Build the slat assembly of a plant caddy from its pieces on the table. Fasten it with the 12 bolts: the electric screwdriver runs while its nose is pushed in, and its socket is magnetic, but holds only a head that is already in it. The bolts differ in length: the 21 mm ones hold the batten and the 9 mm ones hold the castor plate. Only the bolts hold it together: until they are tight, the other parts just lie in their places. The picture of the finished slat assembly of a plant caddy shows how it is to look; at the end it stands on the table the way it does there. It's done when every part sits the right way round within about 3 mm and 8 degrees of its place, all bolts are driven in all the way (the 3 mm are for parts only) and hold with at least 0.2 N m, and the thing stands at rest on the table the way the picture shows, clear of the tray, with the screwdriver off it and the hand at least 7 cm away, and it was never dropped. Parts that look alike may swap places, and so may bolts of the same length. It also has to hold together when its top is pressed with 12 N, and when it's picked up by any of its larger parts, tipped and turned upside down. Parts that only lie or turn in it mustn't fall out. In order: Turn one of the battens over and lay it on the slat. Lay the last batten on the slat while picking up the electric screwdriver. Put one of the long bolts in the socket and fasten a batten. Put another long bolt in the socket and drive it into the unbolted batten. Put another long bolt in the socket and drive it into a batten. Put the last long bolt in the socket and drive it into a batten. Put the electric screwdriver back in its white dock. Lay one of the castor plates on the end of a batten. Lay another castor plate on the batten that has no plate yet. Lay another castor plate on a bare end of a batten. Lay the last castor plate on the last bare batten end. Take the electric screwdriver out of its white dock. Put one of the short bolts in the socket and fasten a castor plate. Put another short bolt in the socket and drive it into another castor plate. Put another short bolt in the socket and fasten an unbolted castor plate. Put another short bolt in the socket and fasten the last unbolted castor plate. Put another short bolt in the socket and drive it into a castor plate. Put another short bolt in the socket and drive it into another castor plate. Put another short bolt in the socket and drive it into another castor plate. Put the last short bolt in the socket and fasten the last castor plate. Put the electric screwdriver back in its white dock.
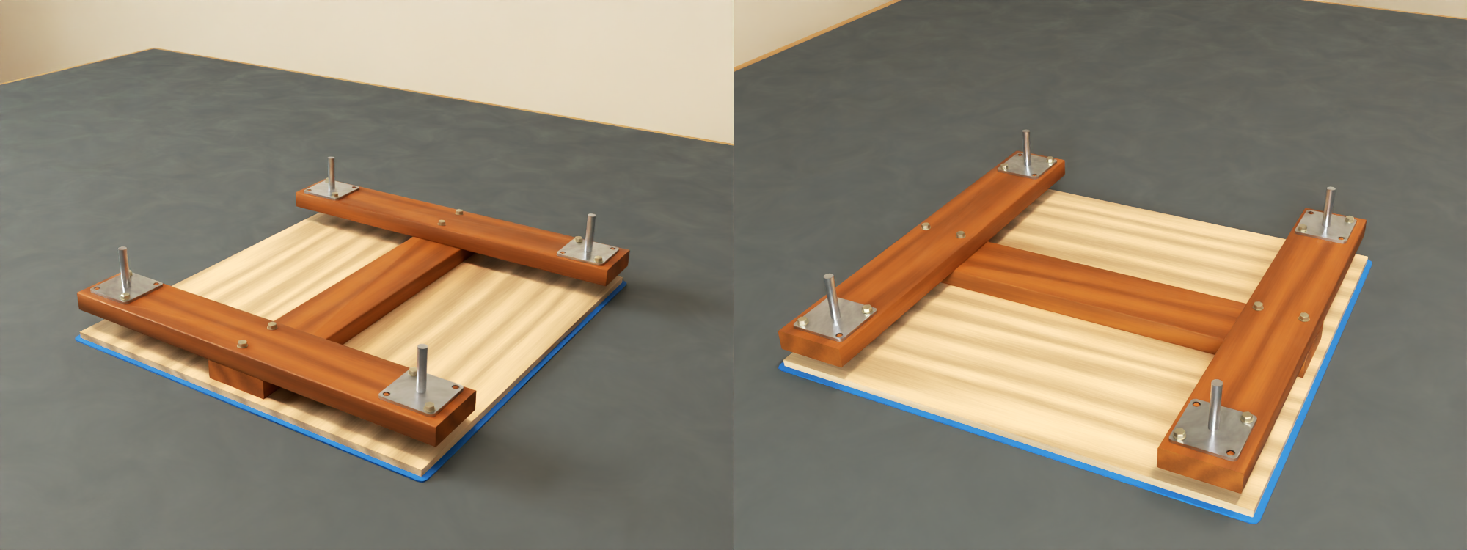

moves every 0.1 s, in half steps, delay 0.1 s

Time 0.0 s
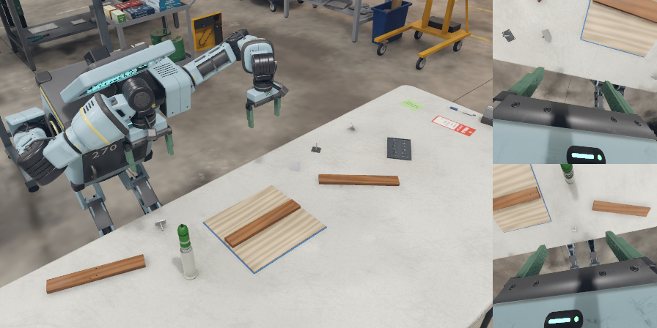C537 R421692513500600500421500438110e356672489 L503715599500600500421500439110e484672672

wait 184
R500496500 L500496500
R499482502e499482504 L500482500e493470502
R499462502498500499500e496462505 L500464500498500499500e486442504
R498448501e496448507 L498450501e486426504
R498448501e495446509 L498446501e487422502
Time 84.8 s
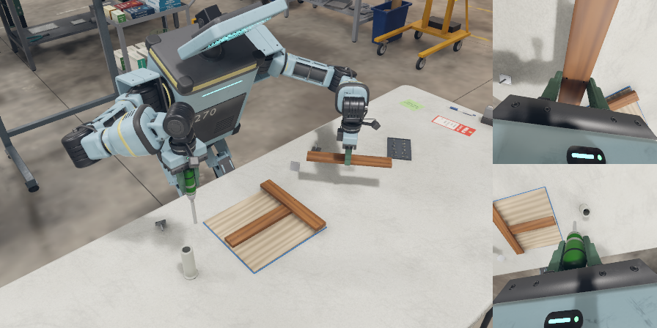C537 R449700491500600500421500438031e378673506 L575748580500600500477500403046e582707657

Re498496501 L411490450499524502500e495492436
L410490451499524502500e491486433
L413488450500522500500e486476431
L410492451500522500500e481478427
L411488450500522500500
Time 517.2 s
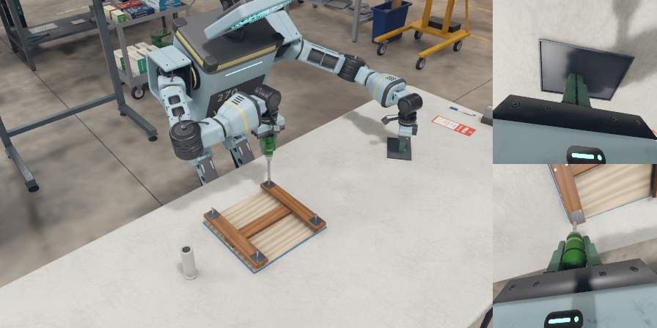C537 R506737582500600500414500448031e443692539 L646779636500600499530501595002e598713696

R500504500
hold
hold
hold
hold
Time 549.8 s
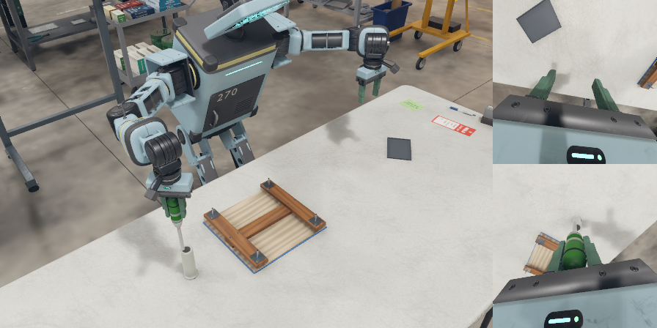C537 R440710474500600500401500512031e401673538 L602713628500600500421500439070e604684701

R503524532
R501540536
R501554530
R501564517
R501570504e486516504
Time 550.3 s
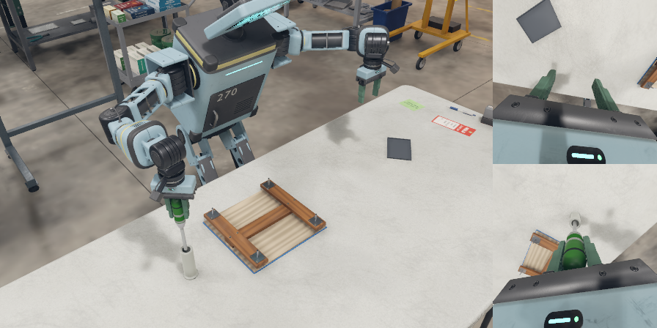C537 R441717481500600500401500512031e393678541 L602713628500600500421500439070e604684701

R500572500 Le500496500
R500566500e495520503
R500554500
R497550503 L499506502502500501500
R501518498
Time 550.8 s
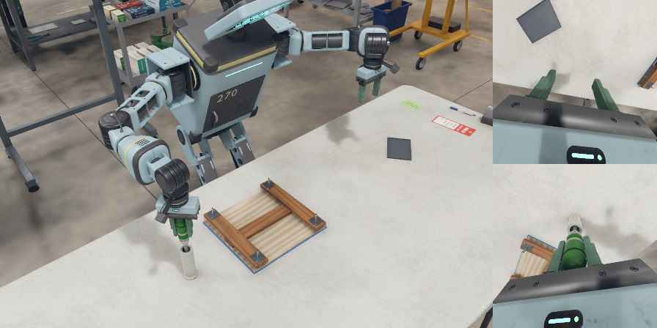C537 R441738482500600501401500512031e391683541 L602713628500600500421500439070e605684701

hold
hold
hold
hold
R500500500
R500506500
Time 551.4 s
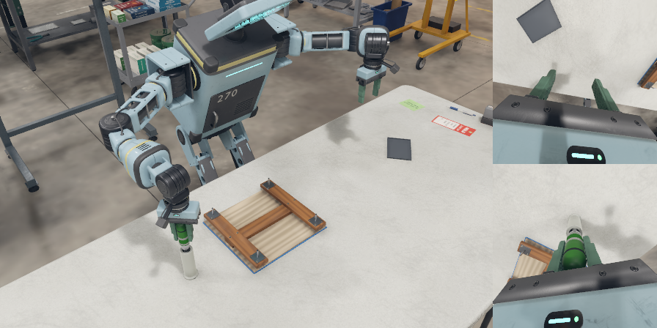C537 R441741482500600500401500512031e391684541 L602713628500600500421500439070e605684701

R500510500
R500510500
R499510502
R499510502
R500510500
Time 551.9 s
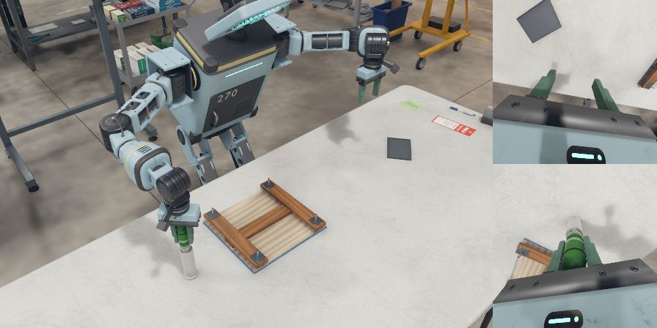C537 R441744482500600500401500512031e391685541 L602713628500600500421500439070e605684701

R500510500
R498510499
R500498500500500500500
R498498499
hold
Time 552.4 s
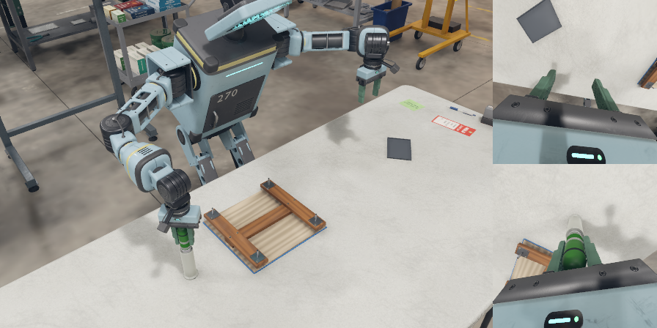C537 R441745482501600500401501512031e391685541 L602713628500600500421500439070e605684701

hold
hold
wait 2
R498500499499500502524
hold
hold
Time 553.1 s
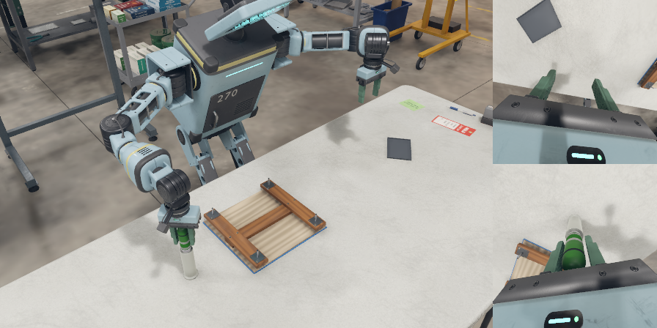C537 R441745482501600501401501512038e391685541 L602713628500600500421500439070e605684701

hold
hold
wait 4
R500494500500500500505
R500478500
R500458500
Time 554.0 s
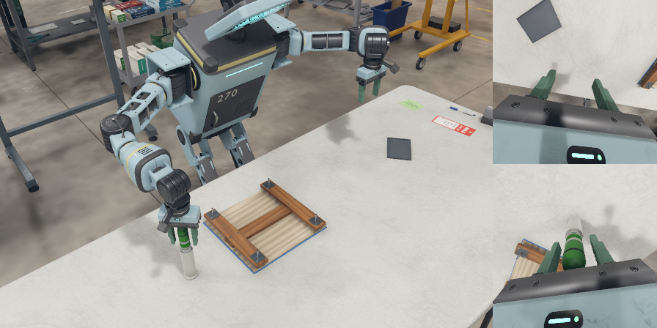C537 R441745482500600501401500512060e391685541 L602713628500600500421500439070e605684701

R500438500
R500426500499500502507
R500420500
R500422500500500500503
R500438500
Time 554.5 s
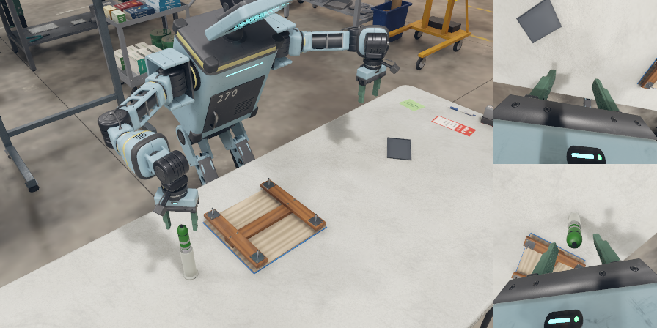C537 R441728482500600500401500512067e391680541 L602713628500600500421500439070e605684701

R500458500
R500480500
hold
R500500500
hold
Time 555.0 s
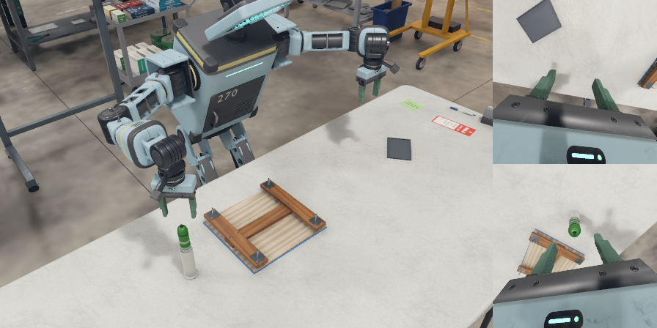C537 R441718482500600500401500512070e392677541 L602713628500600500421500439070e605684701

hold
hold
hold
hold
hold
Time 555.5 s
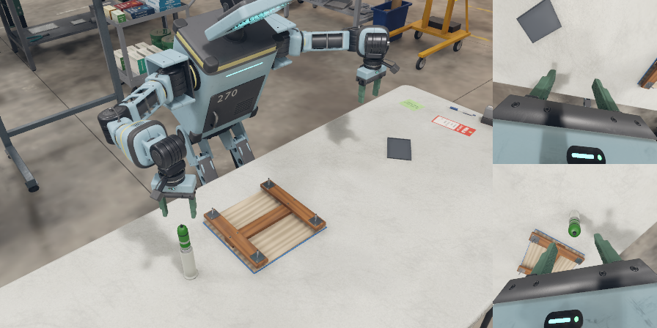C537 R441717482500600500401500512070e392677541 L602713628500600500421500439070e605684701

hold
hold
hold
hold
hold
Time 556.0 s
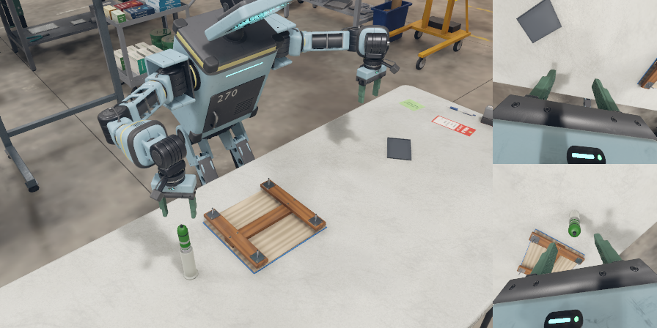C537 R441717482500600500401500512070e392677541 L602713628500600500421500439070e605684701

done
